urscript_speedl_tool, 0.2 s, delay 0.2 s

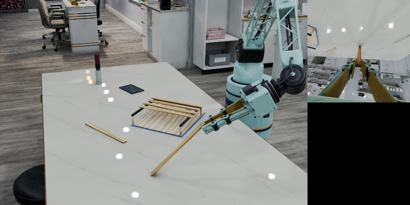R 194 580 1192, -86 51 -2, 2 0 -100, 22. Base. Camera 786, 0 38 93, 100 1 0

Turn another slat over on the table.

speedl(in_tool([0.114, 0.000, -0.001, 0.02, 0.71, 0.00]), a=5)
rq_move(235)
set_base([0.000, 0.000, 0.00])
